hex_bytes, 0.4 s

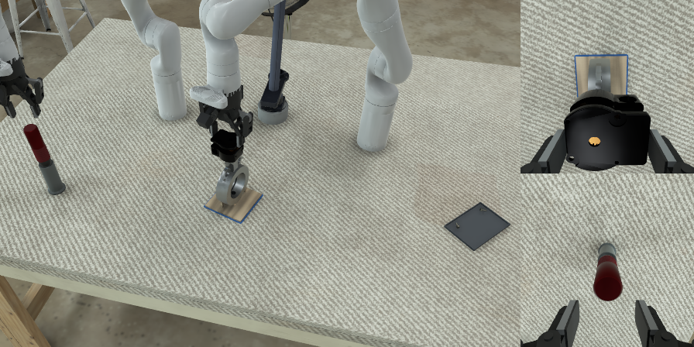R -576 707 937, 0 100 0, -100 0 -3, 50. L -81 756 899, -1 100 0, -86 -1 51, 68. Camera 989, 0 70 71, 100 0 0

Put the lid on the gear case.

8008008008008008006908018018628008008004BA
